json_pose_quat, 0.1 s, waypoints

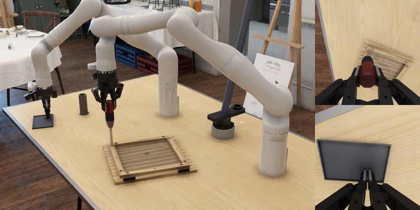R 560 -634 28, 0 0 -100, -29 -96 0, 2. L 467 -160 206, 0 1 -100, -100 -4 -1, 32. Camera 1166 1222 821, -52 -77 -37, -83 56 -2
{"right": {"position": [0.560, -0.634, 0.028], "rotation": [0.001, 0.989, -0.148, 0.000], "gripper": 0.002}, "left": {"position": [0.467, -0.160, 0.206], "rotation": [0.007, -0.720, 0.694, 0.003], "gripper": 0.032}}

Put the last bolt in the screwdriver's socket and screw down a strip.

{"right": {"position": [0.560, -0.634, 0.027], "rotation": [0.001, 0.989, -0.149, 0.000], "gripper": 0.001}, "left": {"position": [0.467, -0.160, 0.201], "rotation": [0.009, -0.722, 0.691, 0.005], "gripper": 0.022}}
